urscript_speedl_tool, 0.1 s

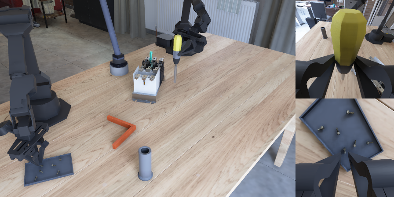R -363 640 625, 0 100 0, -24 0 -97, 14. L 112 429 1006, -61 50 -62, -72 -2 69, 30. Camera 664, 0 54 84, 100 1 0

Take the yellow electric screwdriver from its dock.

speedl(in_tool([0.002, 0.001, 0.028, 0.00, 0.00, 0.00]), a=5) # right
rq_move(201) # right
speedl(in_tool([-0.027, 0.064, -0.098, 0.00, 0.00, 0.00]), a=5) # left
rq_move(177) # left
